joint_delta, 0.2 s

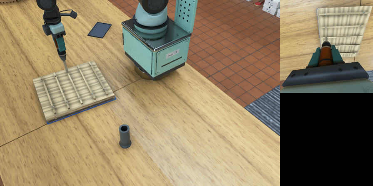R joints 17 30 -5 119 4 32 -25, 388 -177 198, -1 0 -100, -1 100 0, 35. Camera 645 818 912, -39 -57 -73, -82 57 -1

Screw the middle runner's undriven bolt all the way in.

R499503499502499494501465
